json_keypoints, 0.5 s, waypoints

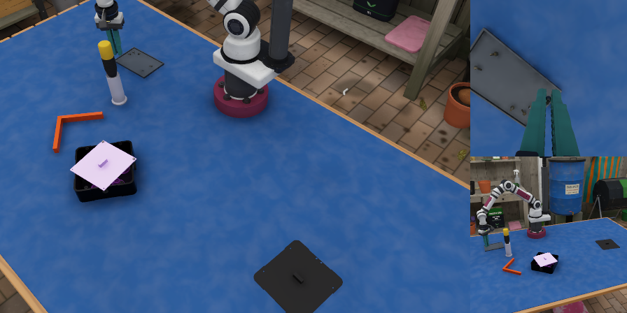R 146 -427 52, 0 -1 -100, 64 -76 1, 6. Camera 776 697 961, -47 -44 -77, -68 73 0
{"arm": {"points": [146.0, -425.6, 171.6, 137.9, -416.8, 51.5, 154.7, -436.7, 51.7]}}

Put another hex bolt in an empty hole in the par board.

{"arm": {"points": [207.0, -402.0, 249.1, 197.5, -398.1, 129.2, 216.0, -405.6, 129.1]}}
